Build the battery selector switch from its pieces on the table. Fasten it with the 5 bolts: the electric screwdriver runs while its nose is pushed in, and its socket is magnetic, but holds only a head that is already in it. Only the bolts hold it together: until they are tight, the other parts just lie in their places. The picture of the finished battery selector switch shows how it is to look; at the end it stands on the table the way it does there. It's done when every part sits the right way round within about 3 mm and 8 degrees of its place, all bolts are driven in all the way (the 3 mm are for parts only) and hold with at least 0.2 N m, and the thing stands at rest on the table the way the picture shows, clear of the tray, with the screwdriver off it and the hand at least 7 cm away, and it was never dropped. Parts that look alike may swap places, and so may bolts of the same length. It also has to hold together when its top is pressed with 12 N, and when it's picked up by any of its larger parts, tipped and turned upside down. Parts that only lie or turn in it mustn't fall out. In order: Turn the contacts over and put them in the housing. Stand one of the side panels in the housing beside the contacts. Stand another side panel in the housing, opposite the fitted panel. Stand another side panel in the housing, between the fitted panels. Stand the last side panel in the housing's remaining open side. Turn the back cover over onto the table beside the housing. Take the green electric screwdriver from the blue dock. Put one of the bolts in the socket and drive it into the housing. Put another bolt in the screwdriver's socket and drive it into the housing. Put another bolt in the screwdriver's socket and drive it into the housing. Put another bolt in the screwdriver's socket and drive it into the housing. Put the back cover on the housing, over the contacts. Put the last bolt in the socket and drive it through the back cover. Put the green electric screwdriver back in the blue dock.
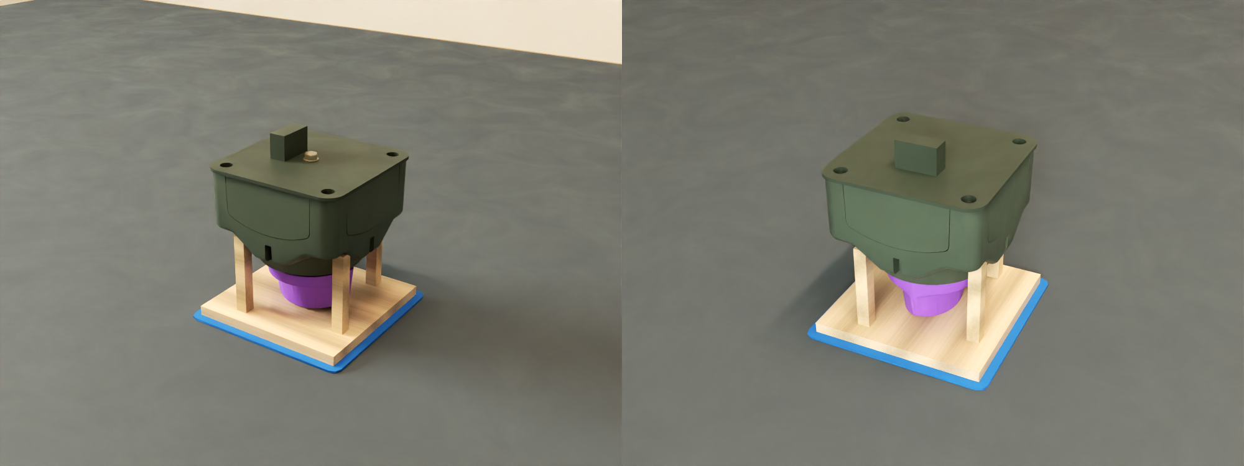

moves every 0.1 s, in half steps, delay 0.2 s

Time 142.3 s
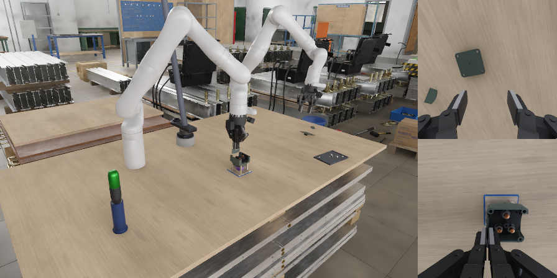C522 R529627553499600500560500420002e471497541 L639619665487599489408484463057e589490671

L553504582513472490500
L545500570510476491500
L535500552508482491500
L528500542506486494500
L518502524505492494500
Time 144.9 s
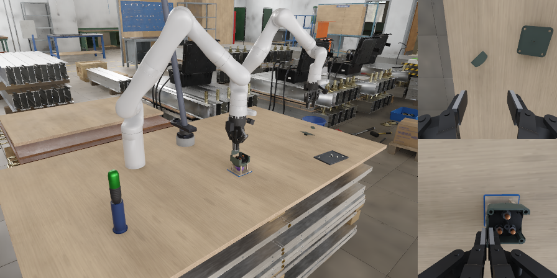C522 R529629553499600500560500420002e471497541 L655620691501600500423500436057e594493675

R499502498500500500500
hold
R499502496
hold
hold
R498500501
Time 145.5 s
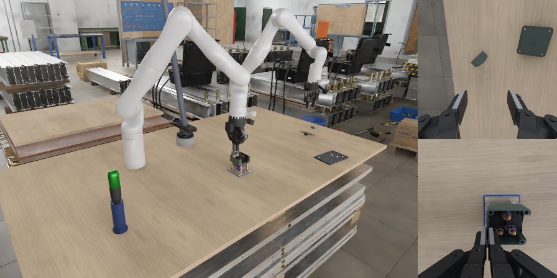C522 R529629553500600500560500420002e471497541 L655620691501600500423500436057e594493675

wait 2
R498502501
R499504498
R499506498
R499506498
R498506501
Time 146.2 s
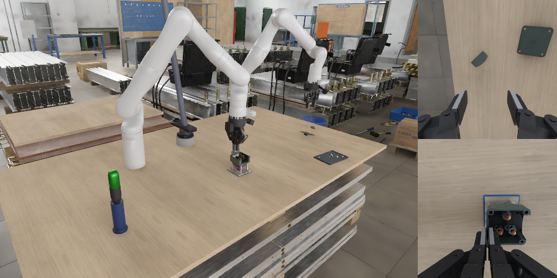C522 R528629553500600500560500420002e471497541 L655620691501600500423500436057e594493675

R498508501
R500508500
R500508500
R500510500
R500510500
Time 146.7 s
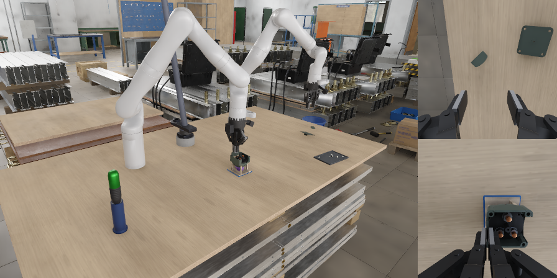C522 R528631553500600500560500420002e472498541 L655620691501600500423500436057e594493675

R498508501
R498504501
R497504499
R497506499
R497506499
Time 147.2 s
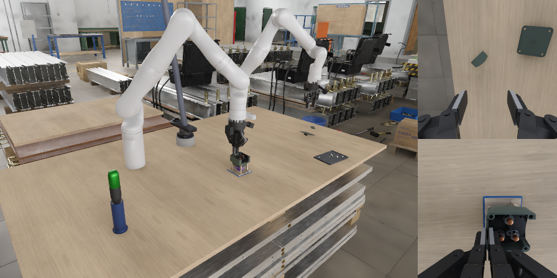C522 R529633553500600500560500420002e474498541 L655620691501600500423500436057e594493675

hold
R497504499
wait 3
R497504499500500500514
hold
hold
R500504500501500502504
hold
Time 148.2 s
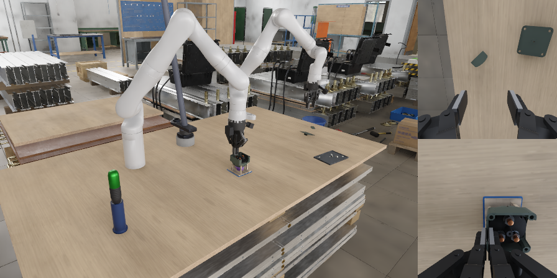C522 R528634553500600500560500420004e474499541 L655620691501600500423500436057e594493675

hold
hold
hold
R500498500
hold
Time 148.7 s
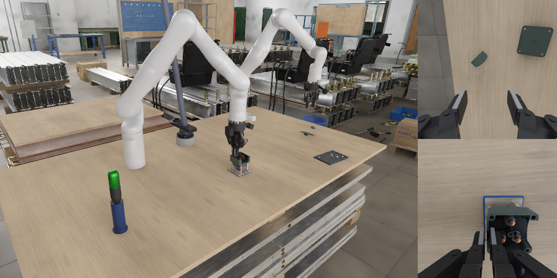C522 R528634553499600500560501420006e474499541 L655620691501600500423500436057e594493675

hold
hold
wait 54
L502506499500494500500
L504512499500488500500
L508526498501476502500
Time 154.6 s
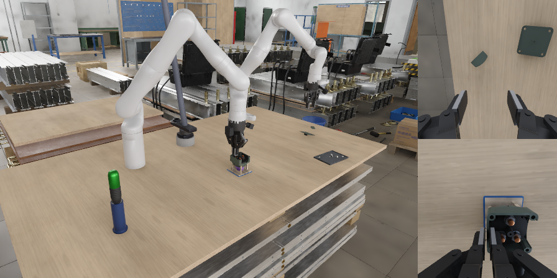C522 R528634553499600500560500420006e474499541 L655620691501600500423500436057e594493675

L512536498500466500500
L514544498500458500500
L514546498500456500500
L515548493500454500500
L513548496500454500500
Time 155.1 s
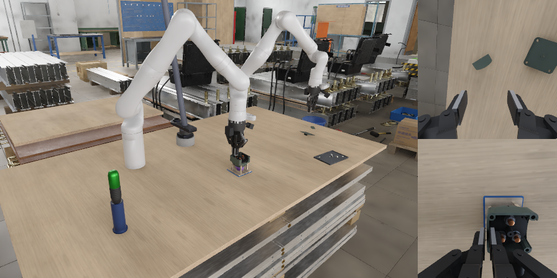C522 R528634553499600500560500420006e474499541 L658627691500600500442500419057e600497673

L514546498499456498500
L514542498499460498500
L510532497500470500500
L506520498502480499500
L504508501
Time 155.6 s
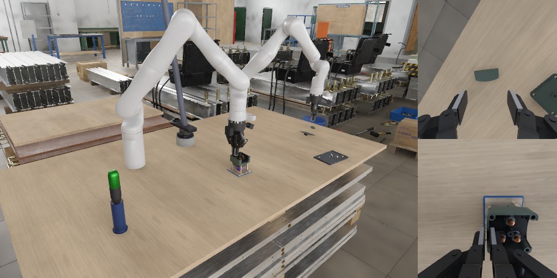C522 R528634553499600500560500420006e474499541 L661639690500600499479499402057e610504670

L500504500500498500500
hold
hold
hold
hold
hold
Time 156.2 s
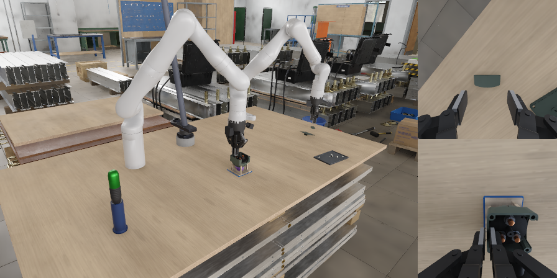C522 R528634553499600500560500420006e474499541 L662642690500600500488500401057e612506669

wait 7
L500504500
L500512500
L500524500
L500536500
L500540500e522522497
L498536501
L500522500
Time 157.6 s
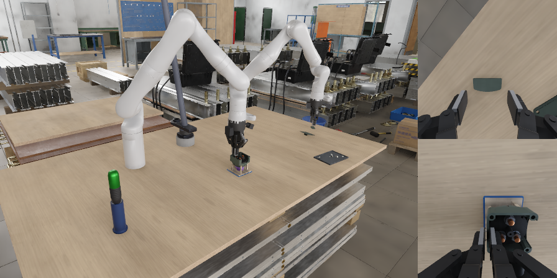C522 R528634553499600500560500420006e474499541 L663646690500600500488500401057e614508669

L500510500
hold
hold
L500500500500500500460
L500500500500500500460
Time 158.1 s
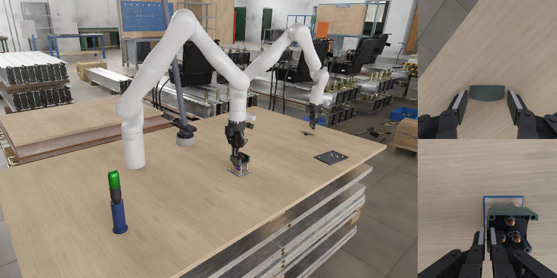C522 R528634553499600500560500420006e474499541 L662652690500600500488500401057e617511669

L500500500500500500460
L500502500500500500460
L498504501500500500490
L498504501500500500490
L498504501500500500490
hold
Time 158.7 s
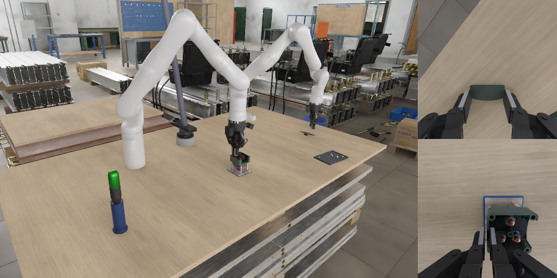C522 R528634553499600500560500420006e474499541 L663651689500600500488500401046e617511669

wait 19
L498502501
L498492501
L498476501
L498452494500502500500
L490442482497508503500
L470454457494522506500
L450472434493534511500
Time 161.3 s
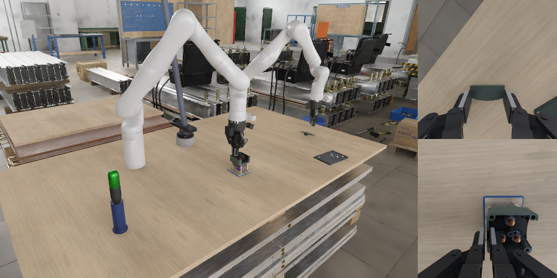C522 R528634553499600500560500420006e474499541 L662647689500600500487500401046e614508668

L438484417491542511500
L439486412488544510500
L437490411485544511500
L436490409484544509500
L437488411481544508500
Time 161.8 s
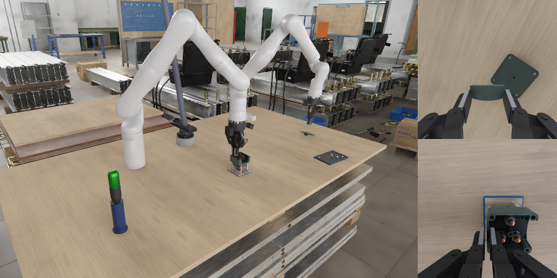C522 R528634553499600500560500420006e474499541 L648638669491599492455489411046e605500666

R500498500 L434488409481542508500
R503488501 L437490411481542508500
R504474501499502498508 L439490410481542506500
R510460499503508497500 L437490411479542507500
R514454498506518494500 L437488411476542505500
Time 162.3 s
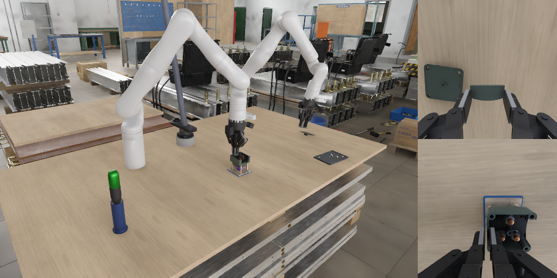C522 R528633553499600500560500420006e474499541 L633635648481597484428475436046e600496664

R524462495509530489500 L439488412476542503500
R529478493515540487500 L443488411475540501500
R530488489517544488500 L440488408475540501500
R532486488519544488500 L436488409473540502500
R531486492521544487500 L438488408473540500500
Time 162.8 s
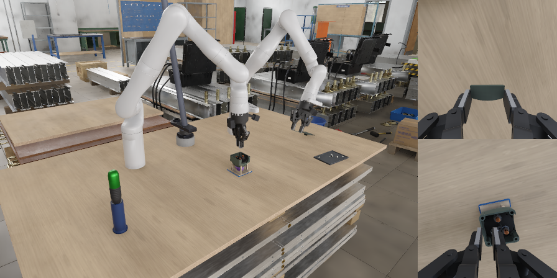C522 R533624553507600506542502409014e467495539 L617632624470592475410464474046e599496663

R531486490521546487500 L438488408473538500500
R531486492524544488500 L437488411471538501500
R533486492524542490500 L437488413470536499500
R532486490527542492500 L437488413470536497500
R533486492527542494500 L439486410467534496500
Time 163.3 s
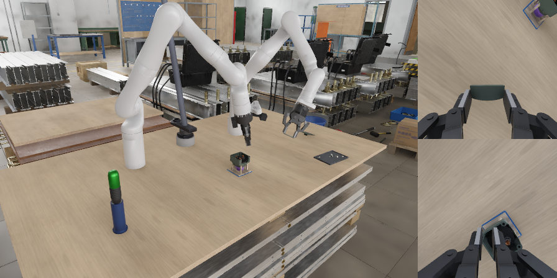C522 R543620550524595520500520402014e463494534 L599629597458584466409464522046e603498661

R532486490530540495500 L441486412467534496500
R532486494530540495500 L441488412467534496500
R531486490530540495500 L443488411467532496500
R532488494532538496500 L444488415467530496500e538540474
R532488490535536498500 L450490426469526495500
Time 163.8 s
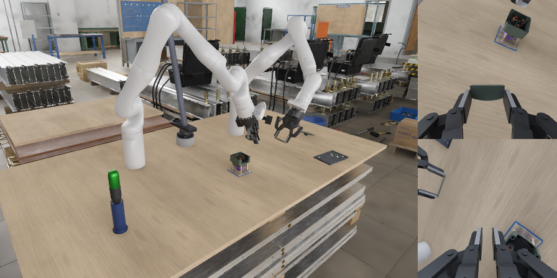C522 R551616548538587531466545417014e461495525 L583626573449575459422479558046e611505657

R534490494535534498500 L458492438474520496500
R537500497531530499500 L468496451480514496500
R535516506525524501500 L476498463487510498500
R528522510515514500500 L488500481491506499500
R519520513
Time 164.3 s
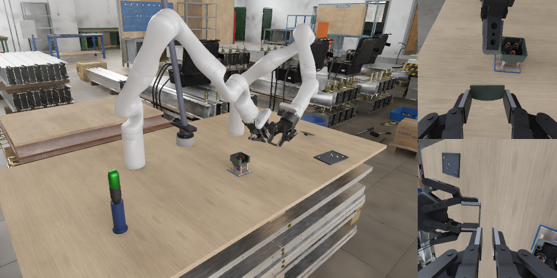C522 R561614547550576541445565447014e461501514 L571624556443568453435498576046e619514651

R509512510
hold
R499500498
L500500500
hold
hold
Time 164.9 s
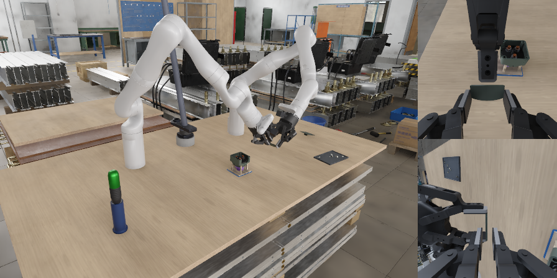C522 R564618549552574543443567452014e465505510 L571624555443567452436500577046e621517650

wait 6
R502500499
R505506503
R509512508
R510516512
R509512510
R506508505
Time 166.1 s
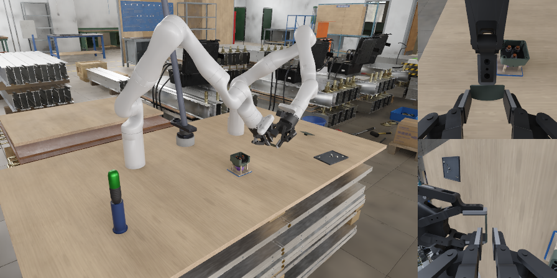C522 R565619550552574543443567452014e466506510 L571624555443567452436500577046e621517650

R503504501
hold
R498500501500500500494
hold
hold
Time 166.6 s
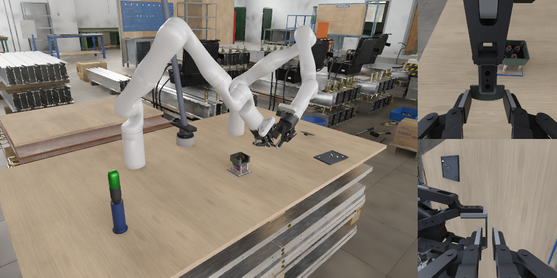C522 R566621551552574543443567452014e468508510 L571624555443567452436500577046e621517650

hold
hold
R500500500500500500494
hold
hold
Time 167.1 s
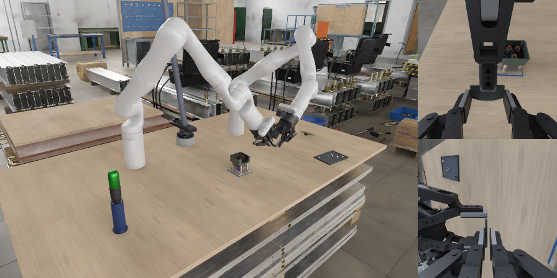C522 R566621551552574542443567452006e468507510 L571624555443567452436500577046e621517650

hold
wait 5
L501498502500500500526
hold
hold
hold
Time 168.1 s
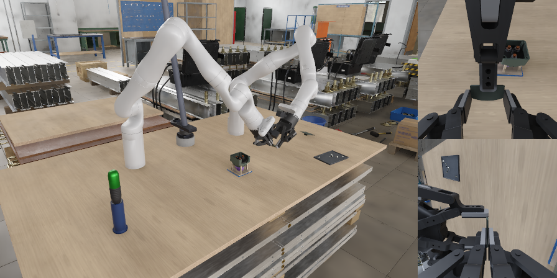C522 R566621551552574543443567452002e468507509 L570624555443567452436500577046e621517650

L500500500
R503498501
hold
hold
hold
hold
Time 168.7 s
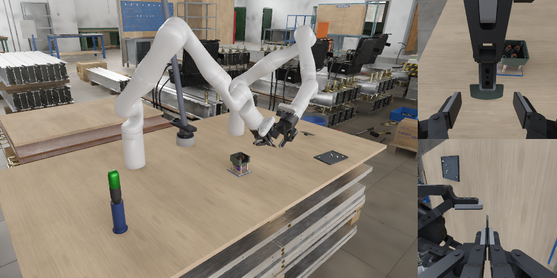C522 R566621551552574542443567452002e468507510 L571624555443567452436500577072e621516650

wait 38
R494494495 L506494505
R489484491 L514484510500500500512
R480478483491492499500 L531476524
R469482482479478500500 L540472542501500497500
R468490485469468501500 L553482563505502494500
R472498490465464501500 L558498578508504491500
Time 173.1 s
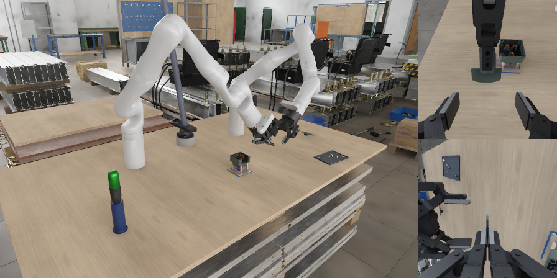C522 R564618549551575542445566449002e465505511 L573621558443567452436500577077e619514653

R474504491465462502500 L565514589509502489500e476474545
R472506492465460502500 L563518594508502487500
R472506492466458504500 L565520593509504489500
R475506493468458506500 L567522588509504489500
R474506491471458507500 L569524587511504488500
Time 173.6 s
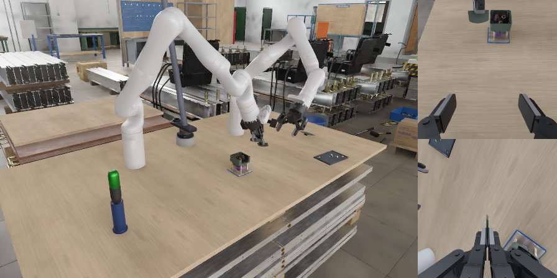C522 R555618546538587531470544415002e464499521 L590621581449575458437502578084e613507667

R472508492471456507500 L568524590510504486500
R473506494471456507500 L568522592510502486500
R474506496474456510500 L566520591511502488500
R472504492476456512500 L566520591511504488500
R474504489476454512500 L567522594510504486500
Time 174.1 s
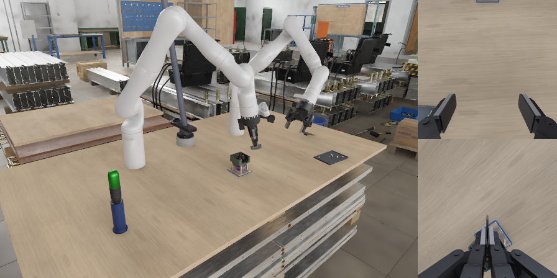C522 R548620544523596519506518402002e466497529 L608626605457583465439502580084e610505677

R475506493479454513500 L565524595510504486500
R475506493481454514500 L564524591511502488500e497502518
R475514493484454515500 L563522589509502489500
R477524494484458515500 L563522589509504489500
R484530497489472512500 L565522593511504488500
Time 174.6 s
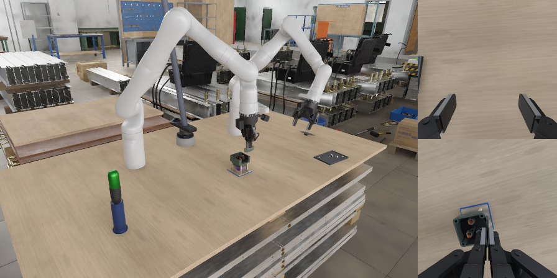C522 R541621541507600506545502411002e469498533 L625632630466590474442501581084e608505684

R493532498495488504500 L564522591510504486500
R497522499 L563524589510502486500
L557528581509502489500
L538528555506502494500
R502500499 L519526528505502496500
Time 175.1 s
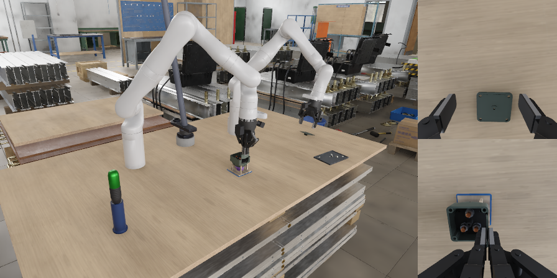C522 R538628540500600500560500420002e475501534 L640637652475595482444501583084e609508691

L506520505
hold
hold
hold
hold
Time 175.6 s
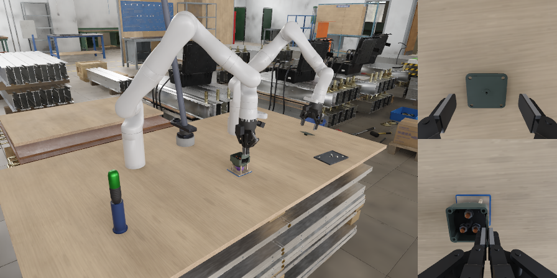C522 R538628540500600500560500420002e475501534 L645643660477596485445500584084e611511693

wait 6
R498502501
R498506501
R498508501
hold
R500504500
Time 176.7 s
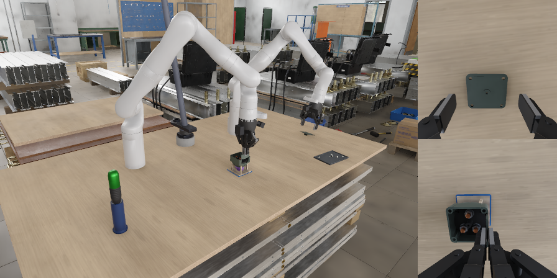C522 R538628540500600500560500420002e475501534 L645643659477596485445500584084e611511693

R500502500
R498502501
hold
R500500500
R502502499
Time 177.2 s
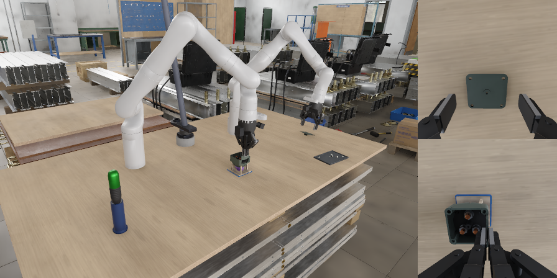C522 R538629540500600500560500420002e475502534 L645643659477596485445500584084e611511693

R499502498
hold
R498500501
R499500503
hold
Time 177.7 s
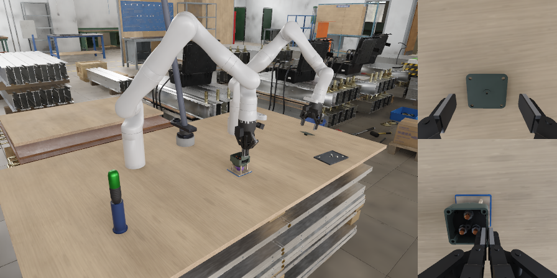C522 R538629540500600500560500420002e475502534 L645643659477596485445500584084e611511693

R501500502
hold
R502500499
hold
R499502498
R499504498
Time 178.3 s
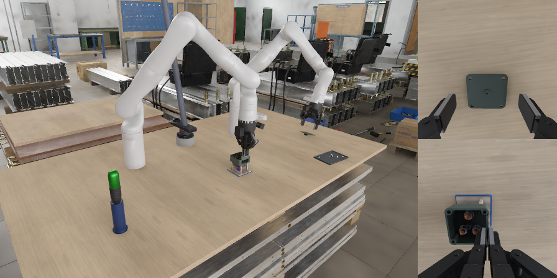C522 R538629540500600500560500420002e475502534 L645643659477596485445500584084e611511693

R500504500
R500504500
R500506500
R498508501
R498508501
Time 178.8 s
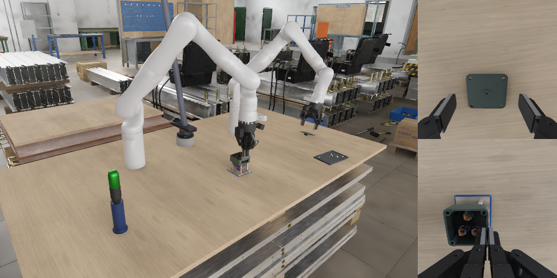C522 R538630540500600500560500420002e476502534 L645643659477596485445500584084e611511693

R500508500
R499510498
R499510498
R499508498
R499506498
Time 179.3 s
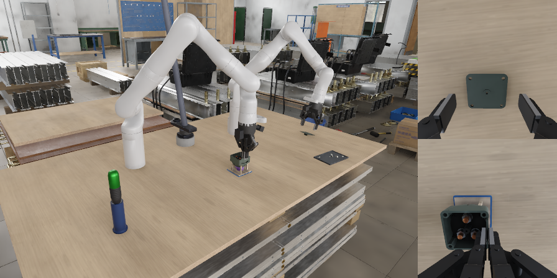C522 R538632540500600500560500420002e477503534 L645643659477596485445500584084e611511693

hold
R497504499
R498504501
hold
hold
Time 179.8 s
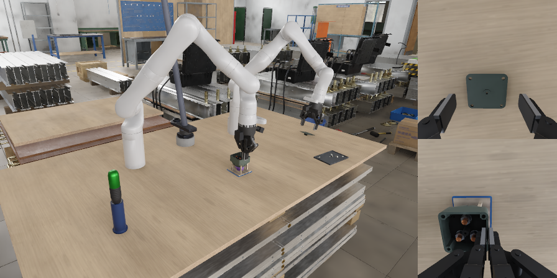C522 R538634540501600500560500420002e477503534 L645643659477596485445500584084e611511693

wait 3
R499502498501500502514
hold
hold
R499502498500500500504
hold
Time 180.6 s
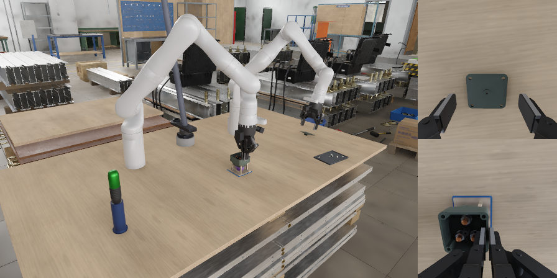C522 R538634540500600500560500420015e478504534 L645643659477596485445500584084e611511693

hold
hold
hold
R501498502
hold
hold
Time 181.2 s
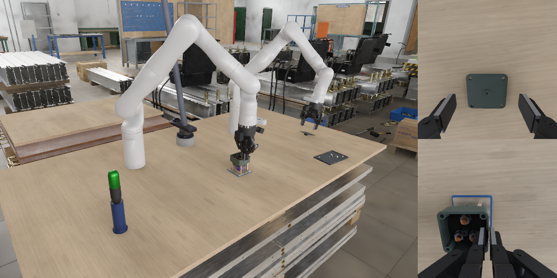C522 R538634540500600500560500420006e478504534 L645643659477596485445500584084e611511693

hold
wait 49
L500506500
L497516499
L497526497
L499532496
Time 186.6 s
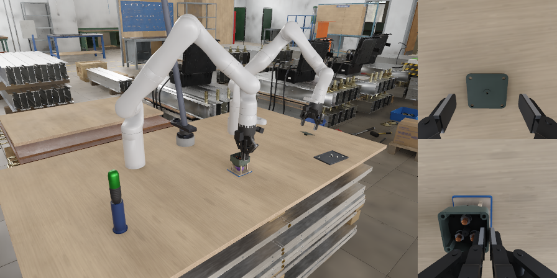C522 R538634540500600500560500420006e478504534 L645643659478596485445500584084e611511693

L499530498
L498526501
L500516500
hold
hold
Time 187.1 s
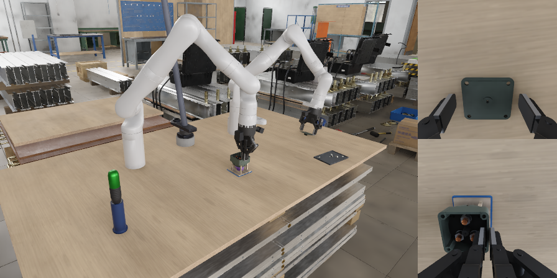C522 R538634540500600500560500420006e478504534 L645651659477596485445500584084e615515693

L500500500500500500460
L500500500500500500460
L500500500500500500460
L500502500500500500490
L500500500500500500490
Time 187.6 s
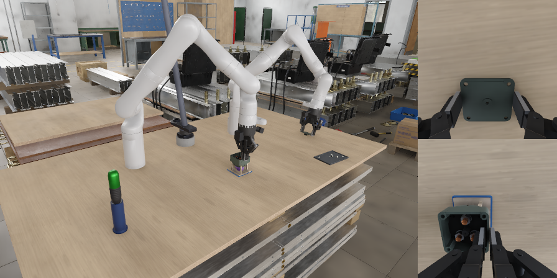C522 R538634540500600500560500420006e478504534 L645651659477596486445500584069e616516693

L500500500500500500490
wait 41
L500498500
L500488500
R500498500 L499472498498500501500
R500488500 L490454487496498501500
R500476500499500498516 L474446470492496507500
R504462499505506494500 L456450445485496513500
